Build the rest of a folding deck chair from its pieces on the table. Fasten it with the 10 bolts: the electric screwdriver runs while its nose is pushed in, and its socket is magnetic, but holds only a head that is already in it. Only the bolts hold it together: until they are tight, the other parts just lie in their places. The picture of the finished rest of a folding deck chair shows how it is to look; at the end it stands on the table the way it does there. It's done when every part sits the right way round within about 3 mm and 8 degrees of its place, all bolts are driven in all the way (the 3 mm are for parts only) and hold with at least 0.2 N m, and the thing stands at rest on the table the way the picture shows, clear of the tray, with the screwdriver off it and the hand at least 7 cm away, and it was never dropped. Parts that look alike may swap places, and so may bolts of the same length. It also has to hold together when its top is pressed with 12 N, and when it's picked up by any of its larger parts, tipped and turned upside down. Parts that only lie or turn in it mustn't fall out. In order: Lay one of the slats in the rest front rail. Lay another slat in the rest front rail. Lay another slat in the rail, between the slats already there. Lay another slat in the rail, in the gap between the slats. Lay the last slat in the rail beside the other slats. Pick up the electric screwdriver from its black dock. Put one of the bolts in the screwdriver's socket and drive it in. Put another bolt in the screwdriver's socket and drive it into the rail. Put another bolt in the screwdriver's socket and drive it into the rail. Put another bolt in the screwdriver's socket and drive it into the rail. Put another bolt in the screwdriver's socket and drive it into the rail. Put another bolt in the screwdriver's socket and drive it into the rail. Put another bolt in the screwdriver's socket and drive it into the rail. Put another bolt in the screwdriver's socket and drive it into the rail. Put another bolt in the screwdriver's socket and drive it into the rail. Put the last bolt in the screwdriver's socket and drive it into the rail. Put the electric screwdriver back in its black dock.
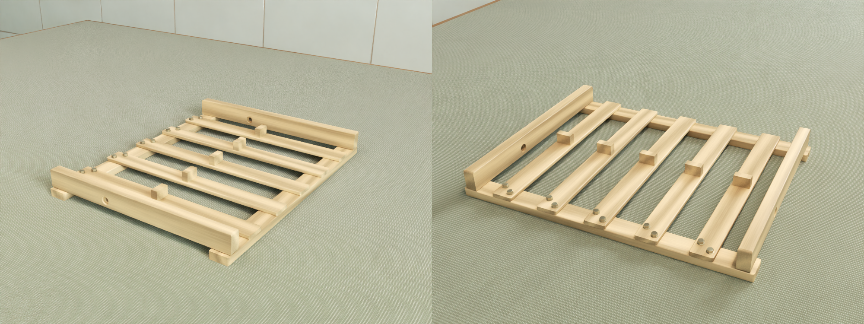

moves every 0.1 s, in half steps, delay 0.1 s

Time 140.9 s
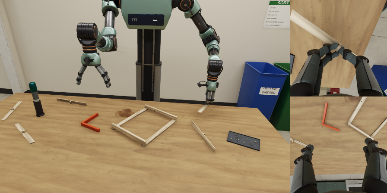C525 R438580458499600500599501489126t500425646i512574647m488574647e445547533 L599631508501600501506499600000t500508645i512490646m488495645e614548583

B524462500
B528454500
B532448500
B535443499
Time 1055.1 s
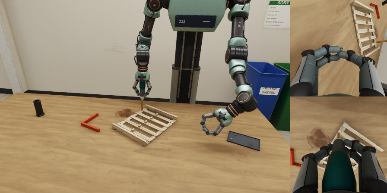C525 R496618511498600498600501492024t500478646i512521646m488518646e498560591 L573633437431571510455446572000t500505628i512495629m488496630e625556503

hold
Ri500501500m500504500
R499510504502500500500
R499510506504500499500m500503500
hold
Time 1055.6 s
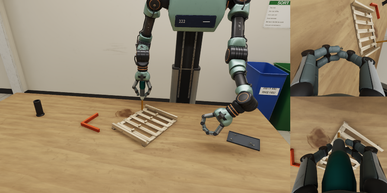C525 R496618511499600499600501492032t500475646i512524646m488523646e498560591 L572633437431571510455446572000t500505628i512495629m488496630e625556503

R499510506504500499500
Rt500506500i500496501m500496501
hold
Rt500506500i500495500m500495500
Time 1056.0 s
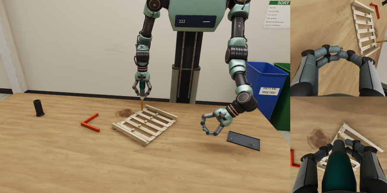C525 R496618511499600500600501493030t500476646i512524647m488523646e498560590 L572633437431571510455446572000t500505628i512495629m488496630e625556503

Rt500500499i500494500m500494500
Ri500498499m500494499
Rt500508497i500495498m500496498
Rt500518494i500489496m500491496
Rt500525490i500483494m500485494
Rt500525489i500481493m500483493
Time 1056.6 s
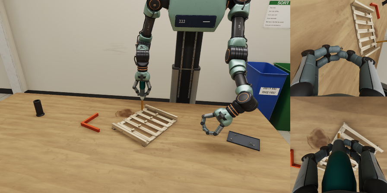C525 R496618511499600500600501493023t500479645i512520647m488518646e498560590 L573633437431571510455446572000t500505628i512495629m488496630e625556503

hold
hold
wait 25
R501506506
R497496505502500498500
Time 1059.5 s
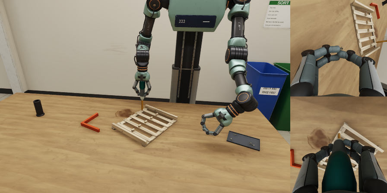C525 R496618511499600500600501493021t500480645i512519647m488518646e498560591 L572633437431571510455446572000t500505628i512495629m488496630e625556503

R489492506501500492500
R477496508499500480500
R467500509497500470500i500481492
R461502508498500464500
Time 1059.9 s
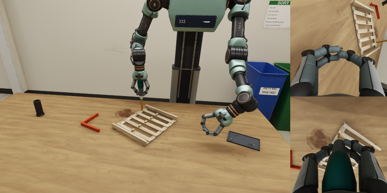C525 R494617511507600500599493493021t500480645i512520647m488518646e488557591 L573633437431571510455446572000t500505628i512495629m488496630e625556503

R459504509498500462500
R459506509498500462500
R461508508498502462500
R467510507499502466500
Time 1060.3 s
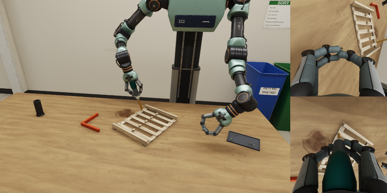C525 R486619512533595498594467494021t500480645i512519647m488518646e461540590 L572633437431572510455446572000t500505628i512495629m488496630e625556503

R472508504499500470500
R483502505498500478500
R488496504498500486500
R494488503t500524490
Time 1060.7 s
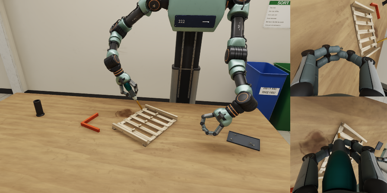C525 R481620513550587496586450493021t500480645i512519647m488518646e455535587 L572633437431572510455446572000t500505628i512495629m488496630e625556503

R500482502499500496500
R504482499
R509480494
R517476481
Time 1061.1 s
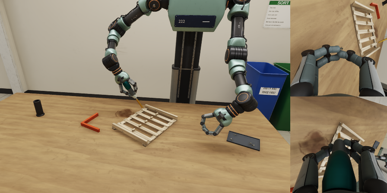C525 R480618513552585496585448494021t500480645i512519647m488518646e453532586 L572633437431572510455446572000t500505628i512495629m488496630e625556503

R529472467500500498500
R544470448497500494500
R557472436497500492500
R565474425497502492500
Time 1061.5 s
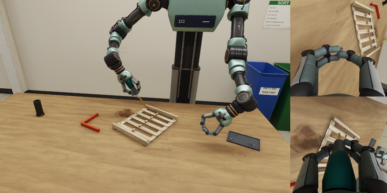C525 R487613504554584495584445494021t500480645i512519647m488518646e456536584 L572633437431572510455447572000t500505628i512495629m488496630e625556503

R566476422497502494500
R566476420497502494500
R564476421497502492500
R566474420497502492500
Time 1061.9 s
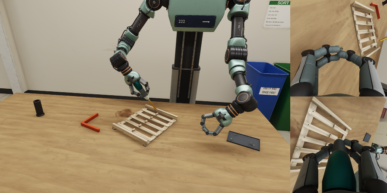C525 R500609488558581493581441494021t500480645i512519647m488518646e469553574 L572633437431572510455447572000t500505628i512495629m488496630e625556503

R568474420497500492500
R570476420495500493500
R570478420495502493500
R570478420497502492500
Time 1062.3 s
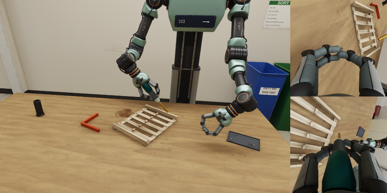C525 R514604471563577490577436496021t500480645i512519647m488518646e485562558 L572633437431572510455447572000t500505628i512495629m488496630e625556504

R568478420497502492500
R568478422497502492500
R565478425495502495500
R558478434495502495500
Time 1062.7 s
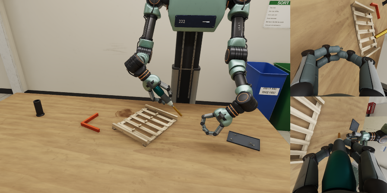C525 R528601454567573488573432496021t500480645i512519647m488518646e500565542 L572633437431572510455446572000t500505628i512495629m488496630e625556504

R546482446497502494500
R533486464
R519490479
R509494492498500500500
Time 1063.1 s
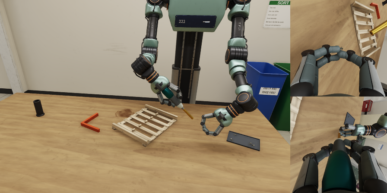C525 R537598444569571487571430496021t500480645i512519647m488518646e508562531 L572633437431571510455446572000t500505628i512495629m488496630e625556504

hold
hold
hold
hold
hold
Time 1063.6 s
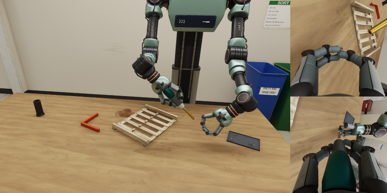C525 R538598443569571486571430497021t500480645i512519647m488518646e509562530 L572633437431571510455446572000t500505628i512495629m488496630e625557504

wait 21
R504500501504504499500
R512510496512510498500 L498496502
R523522492520518497500 L496494503
R533532489524524496500m500484494 L496492503
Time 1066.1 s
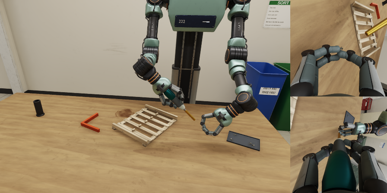C525 R539600442569571487570429490021t500480645i512519647m488518646e509562530 L572633437431571510455446572000t500505628i512495629m488496630e625556504

R533532491522522496500 L497492505
R523520494514514498500 L497492505
R510508498 L497494505
L496494503
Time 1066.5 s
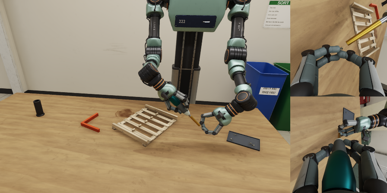C525 R545606440569571487566430472021t500480645i512519647m488518646e514561527 L571632437431571510455446571000t500505628i512495629m488496630e624557505

L496494503
L498494502
hold
hold
hold
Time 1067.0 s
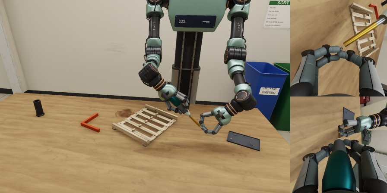C525 R545606440569571487566430472021t500480645i512519647m488518646e514561527 L571631437431571510455446572000t500505628i512495629m488496630e624557505

hold
hold
hold
hold
hold
hold
Ri500480492
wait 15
L498496500
L496494499
L494492499
L494492503
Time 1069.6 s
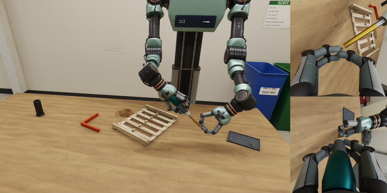C525 R545606440569571487566430472021t500480645i512519647m488518646e514561527 L570631437431571510455446572000t500505628i512495629m488496630e624557504

L494492503
L497494505
L498494502
L499496504
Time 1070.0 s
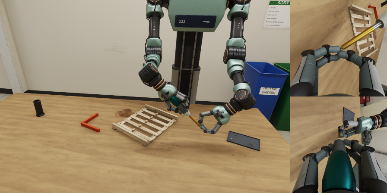C525 R545606440569571487566430472021t500480645i512519647m488518646e514561527 L569630437431572510455446572000t500505628i512495629m488496630e623557505

L498494502
hold
L498496502
hold
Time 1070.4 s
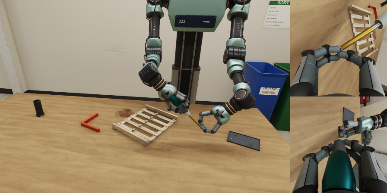C525 R545606440569571487566430472021t500480645i512519647m488518646e514561527 L569630437431572510455446572000t500505628i512495630m488496630e623557505

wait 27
L501498504
Lt500501500i500499500m500499500
Lt500505501i500496501m500495501
L500498502t500508501i500493501m500492500
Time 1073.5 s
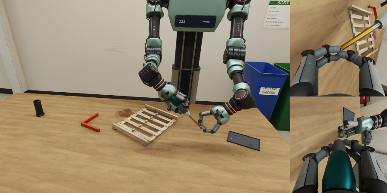C525 R545606440569571487566430472021t500480646i512519647m488517646e514561527 L569630437431571510455446572000t500505628i512495630m488496630e623557505

Lt500507501i500493501m500493500
hold
Li500498500
hold
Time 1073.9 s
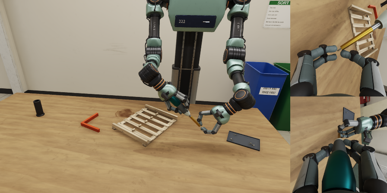C525 R545606440569571487566430472021t500480646i512519647m488517646e514561527 L569630437431571510455446572007t500513629i512489631m488489630e623557505

hold
L502496502
L504494501
R499494504 L511490502498502500500
R495492505 L517486503496504499500
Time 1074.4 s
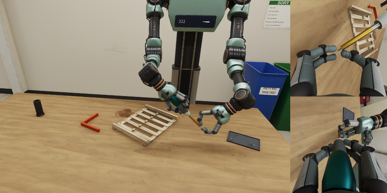C525 R545606440569571487566430472021t500480646i512519647m488517646e514561527 L569630437431571510455446572009t500513629i512488631m488488630e623557505

R486486512501500504500 L525484504486514498500
R477482520501500506500 L533484505475526496500
R468480538500498510500 L538494510463542494500
R458482555499496516500 L538502512452554494500
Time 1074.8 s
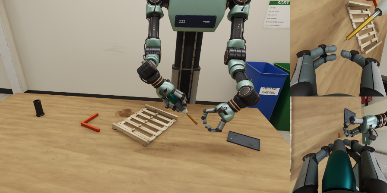C525 R542604442568572487567432472021t500480646i512519647m488517646e513562529 L574627437433573510462455581009t500513629i512488630m488488630e625559508

R449488573500494522500 L539510514446564493500
R447492586500492526500 L539510514444568493500
R446496592501492530500 L539512514444570491500
R446498594499492531500 L539512514446574491500
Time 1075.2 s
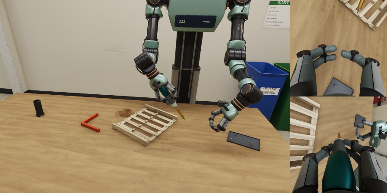C525 R531602458555583489579444475021t500480646i512519647m488517646e510566541 L582629440442581508506494600009t500513629i512488631m488488630e628561511

R445502596501490532500t500523490 L541512514448578490500
R447502596501490532500 L539512514450578490500
R448504593503490532500 L539514514452578490500
R449506595503490532500 L539514514456580489500
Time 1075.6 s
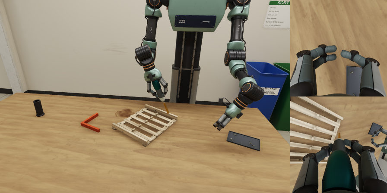C525 R519603477536593492591463480021t500480646i512519647m488517646e507568556 L590632442452588506557526578009t500513629i512488631m488488630e630563515

R449506595503490530500 L539514514458580491500
R451508595503490530500 L539514514460582490500
R452510593505490530500 L539514516464582488500
R456516588505490530500 L538512512464584488500
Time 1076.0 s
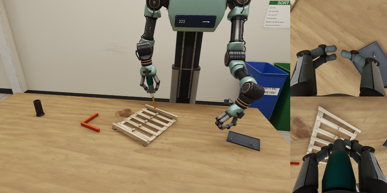C525 R510605494518598495597481486021t500480645i512519647m488517646e503566574 L598635445460592504587536533009t500513629i512488631m488488630e631564519

R462520575504492526500 L539514514468586487500
R471524557503494520500 L539514514470586489500
R481524535502496512500 L538514512474586488500
R491522518 L538514512476586488500
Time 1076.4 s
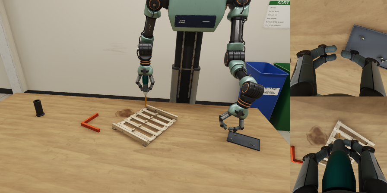C525 R501609509500600498600499491021t500480645i512519647m488517646e502562589 L606638448471596503591529469009t500513629i512488631m488488630e633565522

R497514507500500502500 L538514512477588485500
R501508504 L538516512480586487500
L532514513484576488500
R500498502 L526514512488562490500
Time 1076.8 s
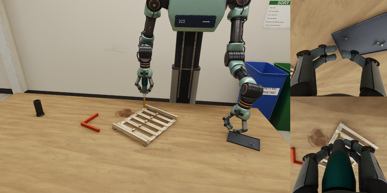C525 R500613511498600499600502492021t500480645i512519647m488517646e503561591 L614642450481598502557512419009t500513629i512488631m488488630e634566524

L517510507491542493500
L511508504495524497500
L507504503498510498500
L502500502
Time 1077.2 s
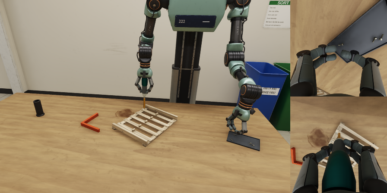C525 R500613511498600499600502492021t500480645i512519647m488517646e503561592 L619644451487599501528505404009t500513629i512488631m488488630e634566526

hold
hold
hold
hold
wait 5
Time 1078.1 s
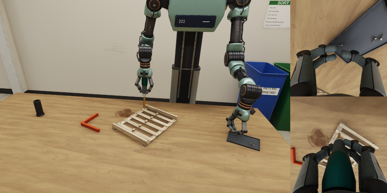C525 R500613511498600499600502492021t500480645i512519647m488517646e503561591 L619645451487599501527504404009t500513629i512488631m488488630e634566526

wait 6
Ri500480491
hold
hold
hold
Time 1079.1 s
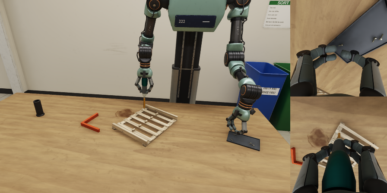C525 R500613511498600499600502492021t500480645i512519646m488517646e503561591 L619645451487599501527504404009t500513629i512488631m488488630e634566526

hold
hold
hold
hold
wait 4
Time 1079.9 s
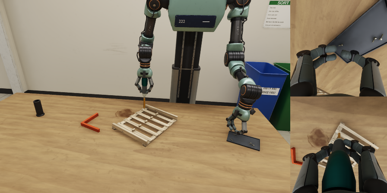C525 R500613511498600499600502492021t500480645i512519646m488517646e503561591 L619645451487599501527504404009t500513629i512488631m488488630e634566526

hold
hold
hold
hold
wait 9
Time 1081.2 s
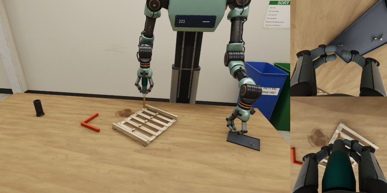C525 R500613511498600499600502492021t500480645i512519646m488517646e503561591 L619645451487599501527504404009t500513629i512488631m488488630e634566526

hold
hold
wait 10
R501498506 L500502502500504500500
R502500510 L500508502500506500500
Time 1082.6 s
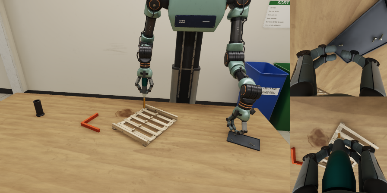C525 R500613511498600499600502492021t500480645i512519646m488517646e503561591 L619645451487599501527504404009t500513629i512488631m488488630e634566526

R502500512 L500516502500510500500
R501500508 L500520502500512500500
R501500506 L500518502
R501500504 L500512500500504500500
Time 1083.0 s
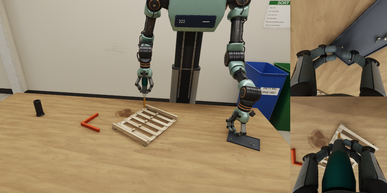C525 R500614513498600499600502492021t500480645i512519646m488517646e503560593 L619647452487599502522505403009t500513629i512488631m488488630e634566525

L500506502
R501498504
R500498502
R498498502i500480492 L500498502
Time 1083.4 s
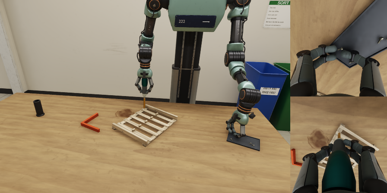C525 R500614513498600499600502492021t500480645i512519646m488517646e503560593 L619650451487599502519505402009t500513629i512488630m488488630e633566524

R500498500
hold
R504496499
hold
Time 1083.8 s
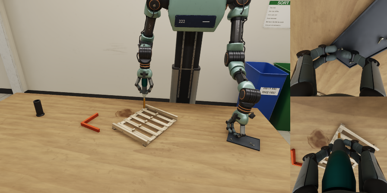C525 R500614513498600499600502492021t500480645i512519646m488517646e502560593 L619650452487599502519505402009t500513629i512488630m488488630e633566524

R503496504
hold
R499498504
hold
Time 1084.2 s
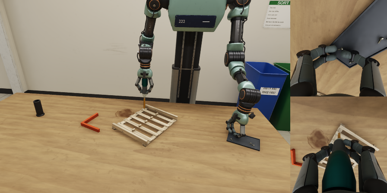C525 R500614513498600499600502492021t500480645i512519646m488517646e503560593 L619650451487599502519505402009t500513629i512488630m488488630e633566524

R498498502
R500500500
hold
R502498502
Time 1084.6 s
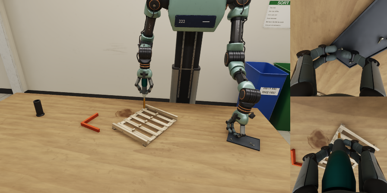C525 R499615513498600499600502492021t500481645i512519646m488517646e502560593 L619650451487599502519505402009t500513629i512488630m488488630e633566524

hold
hold
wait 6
Rt500522490i500481492m500486495
R500506502t500517494i500485495m500490497
